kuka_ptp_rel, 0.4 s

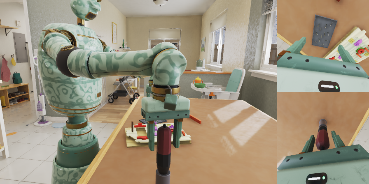R joints 72 53 -52 48 104 -114 -83, 537 -556 184, 0 -1 -100, -94 -35 0, 56. L joints 60 20 -66 92 98 -123 -38, 468 84 108, 0 0 -100, 62 -79 0, 108. Torso joints 339. Base. Camera 536 -992 410, -15 97 -20, 99 15 0

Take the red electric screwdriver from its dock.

R: PTP_REL {A1 -0.10, A2 -0.21, A3 0.00, A4 -0.45, A5 -0.22, A6 0.30, A7 -0.38}
R: GRIP(16.1)
